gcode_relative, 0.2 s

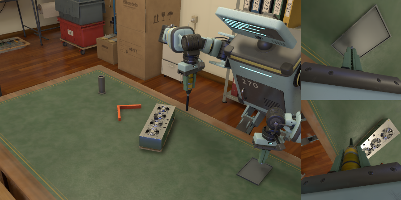R 494 -150 258, 0 3 -100, 100 -9 0, 32. L 454 235 40, 6 -5 -100, 67 -74 8, 2. Base. Camera 1561 674 918, -62 -62 -48, -72 70 2

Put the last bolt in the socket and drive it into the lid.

T1 G91 G1 X27.7 Y32.5 Z4.8 A0.0 B0.0 C0.0 S0.4
T2 G91 G1 X18.7 Y-32.6 Z7.4 A-3.8 B-8.4 C-9.7 S0.0
